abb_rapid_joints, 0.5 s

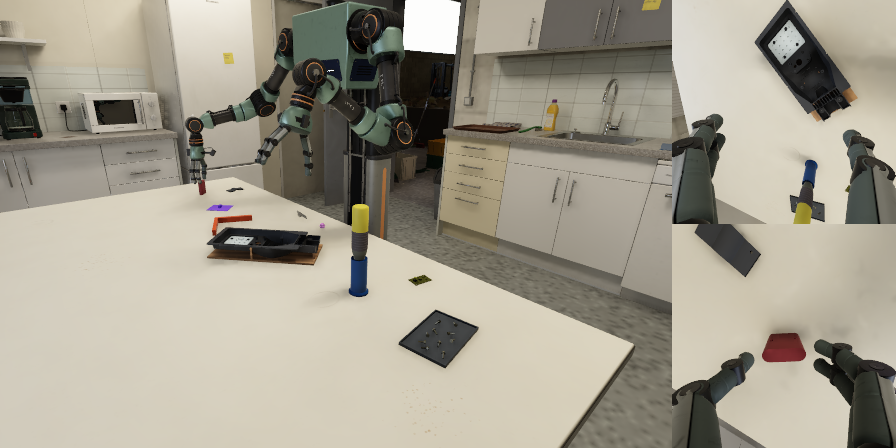R joints 1 45 72 46 -78 -62, 397 -551 833, 0 0 -100, 65 76 0, 66, tips 0 -42 145, 12 41 147, -12 41 147. L joints 2 19 128 19 -108 12, 454 288 1031, 33 -1 -94, -94 0 -33, 126, tips 0 75 145, 12 -74 147, -12 -74 147. Torso joints 834. Base. Camera 954 1112 1221, -59 -73 -35, -78 63 0
T_ROB_R: MoveAbsJ [0.6,44.5,72.1,45.7,-77.6,-62.1], vmax, fine, tool0;
T_ROB_R: g_MoveTo 65.6;
T_ROB_R: Set_thumb [0.0,-41.8,145.3];
T_ROB_R: Set_index [11.5,40.9,146.8];
T_ROB_R: Set_middle [-11.5,40.9,146.8];
T_ROB_L: MoveAbsJ [2.1,19.4,127.9,19.2,-108.0,12.4], vmax, fine, tool0;
T_ROB_L: g_MoveTo 126.1;
T_ROB_L: Set_thumb [0.0,75.1,145.5];
T_ROB_L: Set_index [11.5,-74.1,146.5];
T_ROB_L: Set_middle [-11.5,-74.1,146.5];
Set_torso [833.8];
Set_base [0.0,0.0,0.0];

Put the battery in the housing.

T_ROB_R: MoveAbsJ [2.5,41.5,66.8,43.2,-75.0,-65.0], vmax, fine, tool0;
T_ROB_R: g_MoveTo 65.8;
T_ROB_R: Set_thumb [0.0,-42.6,146.1];
T_ROB_R: Set_index [11.5,40.7,146.9];
T_ROB_R: Set_middle [-11.5,40.7,146.9];
T_ROB_L: MoveAbsJ [2.1,19.4,127.9,19.3,-108.0,12.5], vmax, fine, tool0;
Set_base [0.0,0.1,0.0];
